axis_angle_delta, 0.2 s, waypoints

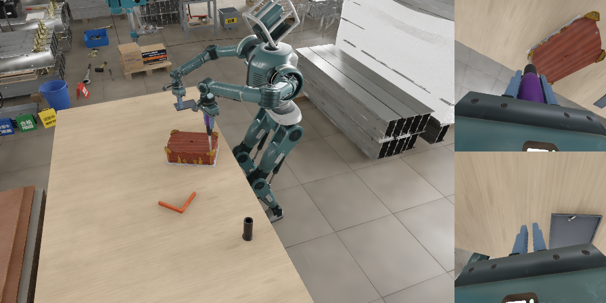R 488 -340 56, 2 25 -97, 25 -94 -24, 11. L 448 220 276, 0 -1 -100, 31 -95 1, 34. Base. Camera 767 1464 1185, -24 -72 -65, -95 33 -2

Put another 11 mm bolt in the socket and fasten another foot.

right position: 0.0 -4.4 -1.2; rotation: -0.62 0.14 -0.77 13.7
left position: 0.0 0.0 0.1; rotation: 0.79 0.61 0.02 0.1; gripper: 0.0
base: 0.0 0.0 0.0
